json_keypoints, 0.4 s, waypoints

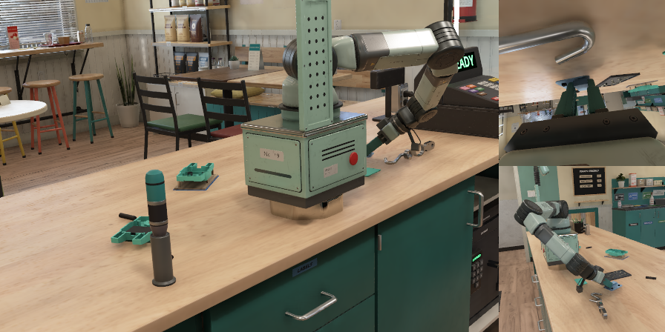R 131 -478 41, 71 28 -64, -36 93 1, 24. Camera -1038 1251 552, 68 -69 -26, -72 -69 -5
{"arm": {"points": [45.2, -511.1, 118.6, 138.6, -498.5, 41.2, 123.1, -457.7, 41.4]}}

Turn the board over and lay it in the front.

{"arm": {"points": [66.3, -497.4, 150.9, 151.3, -484.4, 64.9, 137.4, -447.1, 66.0]}}
